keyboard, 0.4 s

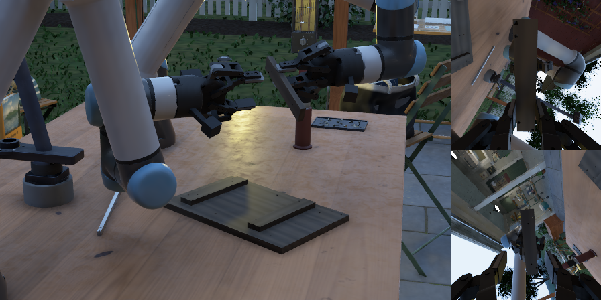R 44 313 1308, 93 0 36, -18 87 47, 60. L 122 299 1388, -94 5 -34, 10 -91 -41, 29. Camera 1324, 0 31 95, 100 0 0

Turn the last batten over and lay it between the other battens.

L> d4 r3 s12 i3 j3 x14
